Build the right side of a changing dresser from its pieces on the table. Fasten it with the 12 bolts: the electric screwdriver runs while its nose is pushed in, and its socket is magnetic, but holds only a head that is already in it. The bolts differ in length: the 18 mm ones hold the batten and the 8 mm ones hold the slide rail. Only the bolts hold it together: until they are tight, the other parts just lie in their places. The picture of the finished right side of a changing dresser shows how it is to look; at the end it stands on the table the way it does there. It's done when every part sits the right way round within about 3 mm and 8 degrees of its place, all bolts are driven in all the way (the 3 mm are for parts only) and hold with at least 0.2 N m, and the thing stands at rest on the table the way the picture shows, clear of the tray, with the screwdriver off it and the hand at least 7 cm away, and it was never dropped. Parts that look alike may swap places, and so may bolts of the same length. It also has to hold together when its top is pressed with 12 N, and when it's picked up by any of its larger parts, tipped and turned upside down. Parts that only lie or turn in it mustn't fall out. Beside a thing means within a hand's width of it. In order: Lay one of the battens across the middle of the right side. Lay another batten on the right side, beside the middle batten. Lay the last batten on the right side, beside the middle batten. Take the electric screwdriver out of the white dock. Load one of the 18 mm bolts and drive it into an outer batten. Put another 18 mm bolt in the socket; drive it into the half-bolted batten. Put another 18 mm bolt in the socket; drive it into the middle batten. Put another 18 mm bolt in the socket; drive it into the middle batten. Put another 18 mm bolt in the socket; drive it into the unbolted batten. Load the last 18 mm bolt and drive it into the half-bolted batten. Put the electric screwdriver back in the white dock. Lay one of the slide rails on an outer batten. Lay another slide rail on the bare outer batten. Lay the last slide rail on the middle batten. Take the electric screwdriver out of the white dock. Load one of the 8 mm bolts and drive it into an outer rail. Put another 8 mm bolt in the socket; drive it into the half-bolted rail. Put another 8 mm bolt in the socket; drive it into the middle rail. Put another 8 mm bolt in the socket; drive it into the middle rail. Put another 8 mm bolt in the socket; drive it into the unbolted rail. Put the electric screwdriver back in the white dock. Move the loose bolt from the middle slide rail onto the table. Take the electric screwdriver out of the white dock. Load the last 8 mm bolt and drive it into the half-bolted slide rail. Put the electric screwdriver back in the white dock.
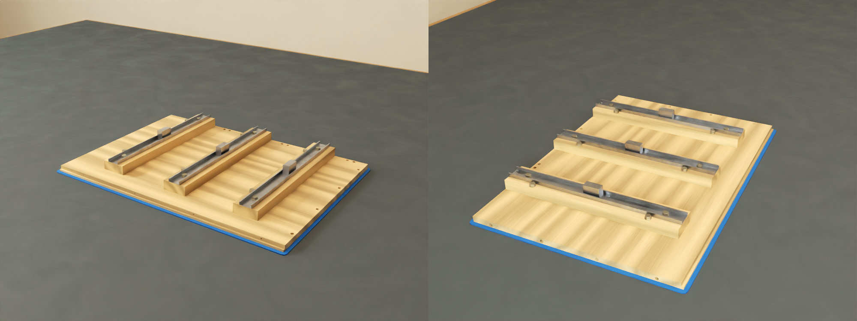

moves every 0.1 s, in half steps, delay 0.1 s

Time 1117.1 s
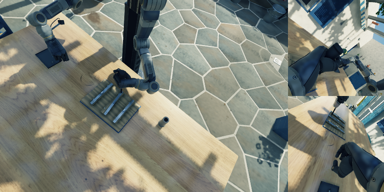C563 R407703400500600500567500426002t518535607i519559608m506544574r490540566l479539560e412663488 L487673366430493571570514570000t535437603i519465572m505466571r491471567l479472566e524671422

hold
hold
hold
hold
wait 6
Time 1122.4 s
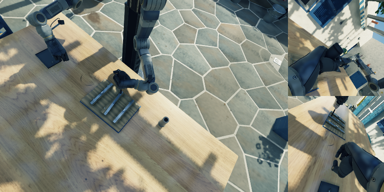C563 R407703400500600500567500426002t518535607i519559608m506544574r490540566l479539560e412663488 L487676366430495571570515570000t536437603i520465572m506466571r491471567l479472566e524671421

hold
L503498501
L503494501
L502490499
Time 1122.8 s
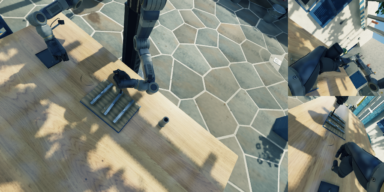C563 R407703400500600500567500426002t518535607i519559608m506544574r490540566l479539560e412663488 L487675367430494571570515570000t536437603i520465572m506466571r491471567l479472566e524671421

L502486499
L501488502
L501494502
hold
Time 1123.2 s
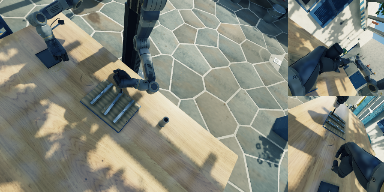C563 R407703400500600500567500426002t518535607i519559608m506544574r490540566l479539560e412663488 L487674366430494571570514570000t536437603i520465572m506466571r491471567l479472566e524671422

Li501491484
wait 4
Lm499490487
hold
hold
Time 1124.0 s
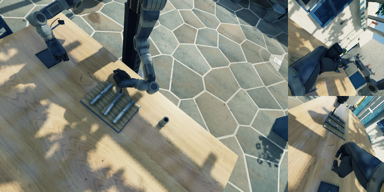C563 R407703400500600500567500426002t518535607i519559608m506544574r490540566l479539560e412663488 L487674366430494571570514570000t536437603i519465572m505466571r491471567l479472566e524671422

hold
hold
hold
hold
Lm500491487
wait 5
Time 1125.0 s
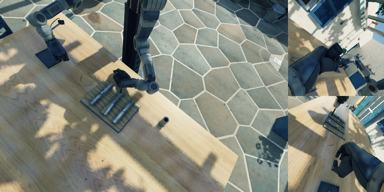C563 R407703400500600500567500426002t518535607i519559608m506544574r490540566l479539560e412663488 L487674366430494571570514570000t536437603i520465572m505466571r491471567l479472566e524671422

hold
Ll500488479
hold
hold
hold
Lr499489484
hold
Li502491485
Lm500491486
Ll499488479
hold
hold
hold
Lr499489485
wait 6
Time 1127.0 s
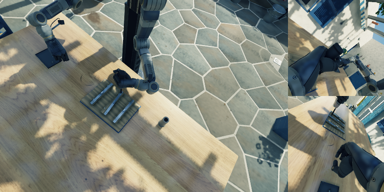C563 R407703400500600500567500426002t518535607i519559608m506544574r490540566l479539560e412663488 L487674366430494571570514570000t536437603i520465572m506467571r491471567l479472566e524671422

hold
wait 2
L503502501
L504504501500500500500
L504506501i501491485
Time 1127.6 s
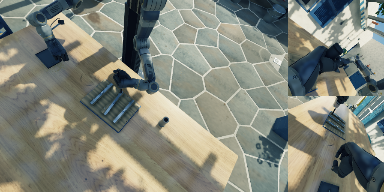C563 R407703400500600500567500426002t518535607i519559608m506544574r490540566l479539560e412663488 L487674366430494571570514570000t536437603i520465572m506467571r491471567l479472566e524671421

L503506501
L499504503
L499504503m500490487
L498504501
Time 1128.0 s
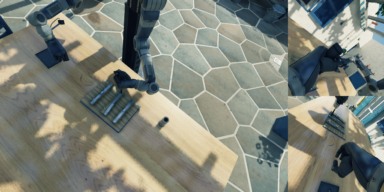C563 R407703400500600500567500426002t518535607i519559608m506544574r490540566l479539560e412663488 L487675366430493571570514570000t536437603i520465572m506467571r491471567l479472566e524671421

L500506500
L501504502500500500500
L501504502
L503504501
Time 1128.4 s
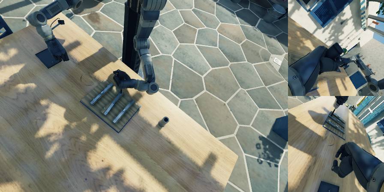C563 R407703400500600500567500426002t518535607i519559608m506544574r490540566l479539560e412663488 L487676366430494571570514570000t536437603i520465572m506466571r491471567l479472566e524671421

hold
L503500501
hold
Lr499488486
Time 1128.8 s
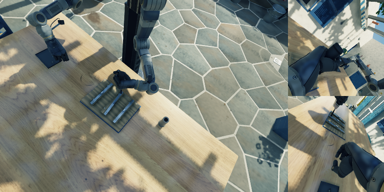C563 R407703400500600500567500426002t518535607i519559608m506544574r490540566l479539560e412663488 L487676366430494571570514570000t536437603i519465572m506466571r491471567l479472566e524671421

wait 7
Lm499491486
hold
hold
hold
Lr498489485
hold
hold
hold
Lr499489485
hold
hold
Lm500491486
hold
Li502492484
L503496501
L503490501
L500482500
L497478499
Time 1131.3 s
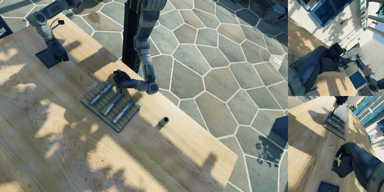C563 R407703400500600500567500426002t518535607i519559608m506544574r490540566l479539560e412663488 L487676366430493571570514570000t536438603i520465572m505467571r491471567l479472566e524671421

L493476492r499489485
L487476481
L481482466
L477490455
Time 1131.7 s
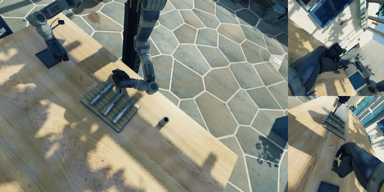C563 R407703400500600500567500426002t518535607i519559608m506544574r490540566l479539560e412663488 L485671364430493571570513570000t536438603i520465571m505467571r491471567l479472566e525671420

L474496452
L472496453
L472498453r500488485
L472498453m500490487
